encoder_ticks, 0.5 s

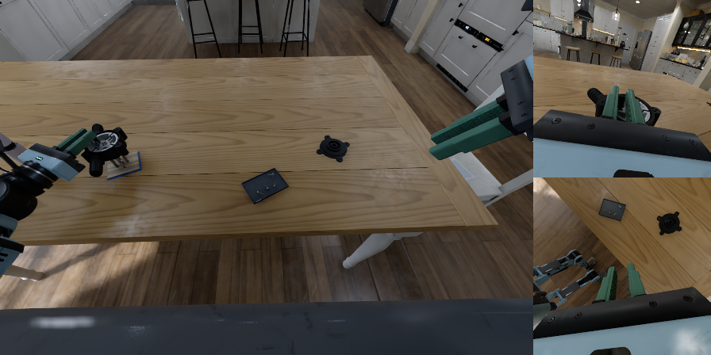R joints 119 72 -57 129 -70 89 2, 403 -253 1048, 22 37 -90, 87 -50 1, 20. L joints 32 52 1 91 -43 20 -84, 612 462 888, 93 -35 2, -36 -93 0, 14. Torso joints 357. Base. Head -1 54. Camera 204 -1 1248, 59 -1 -81, -2 -100 0
3398,2862,1404,3516,1249,3064,2067,20,2417,2637,2060,3085,1558,2281,1090,14,357,0,0,2048,2036,2663

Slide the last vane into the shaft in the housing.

3398,2861,1404,3515,1248,3064,2067,20,2432,2622,2064,3051,1559,2315,1072,8,357,0,0,2048,2036,2663
